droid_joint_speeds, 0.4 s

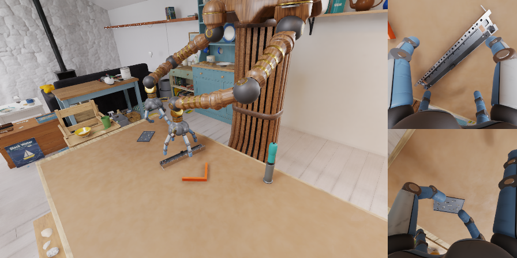R joints 85 64 -107 114 60 -86 29, 520 -437 139, 0 0 -100, 100 8 0, 48, tips 0 -34 163, 144 0 159, 0 34 163, -140 0 163. L joints 9 65 -105 87 65 -75 -106, 565 -130 72, 1 0 -100, 98 -19 0, 195, tips 0 110 179, 109 0 179, 0 -109 179, -110 0 179. Torso joints 458. Base. Camera 1161 658 737, -59 -65 -49, -71 70 -7

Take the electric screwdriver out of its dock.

[0.07, -0.13, 0.06, -0.12, -0.11, -0.05, 0.61, 0.94, 0.000, 0.040, -0.022, -0.025, 0.000, 0.019, 0.000, -0.058, -0.035, 0.022, 0.000, 0.020, 0.27, 0.00, 0.03, 0.35, -0.06, -0.18, 0.63, 0.08, 0.000, -0.025, 0.003, -0.026, 0.000, 0.005, 0.000, 0.024, 0.004, 0.027, 0.000, 0.004, -0.003, 0.000, 0.000, 0.000]
